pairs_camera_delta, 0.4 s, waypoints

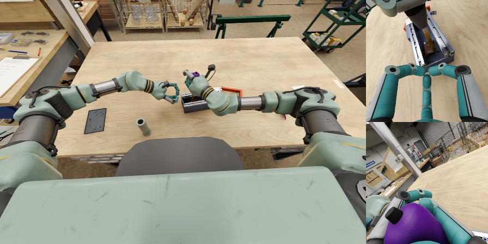R 6 -233 581, -60 -69 40, 35 23 91, 12, tips 0 3 136, -13 -8 57, 19 -13 85. L -29 -138 662, 80 16 58, 22 81 -54, 8, tips 0 12 133, 10 -6 133, -10 -6 132. Base. Camera 579, 0 -49 -87

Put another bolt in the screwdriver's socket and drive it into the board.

R: position x=+0 y=+0 z=-1 rotation rx=+0.0 ry=+0.1 rz=-0.1 grip=-12 thumb thumb_x=+0 thumb_y=+2 thumb_z=-1 index index_x=+27 index_y=+20 index_z=-37 middle middle_x=-40 middle_y=+13 middle_z=-63 | L: position x=+0 y=+0 z=+0 grip=-1 thumb thumb_x=+0 thumb_y=-1 thumb_z=+0 index index_x=+0 index_y=+1 index_z=+0 middle middle_x=+0 middle_y=+0 middle_z=+0 | base forward=+0 left=+0 turn_left=+0.0
